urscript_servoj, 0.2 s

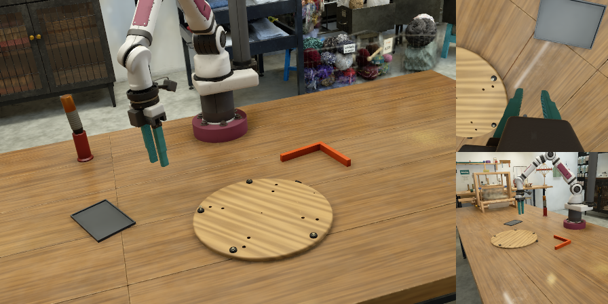R joints 34 32 99 -12 57 8, 351 -224 121, 3 4 -100, -86 -50 -5, 30. Camera 1395 -280 634, -88 19 -45, 25 96 -10
servoj([0.5946, 0.5640, 1.7323, -0.2057, 0.9901, 0.1369])
rq_move(158)

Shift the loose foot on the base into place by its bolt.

servoj([0.4874, 0.6741, 1.6401, -0.2061, 0.9701, 0.2625])
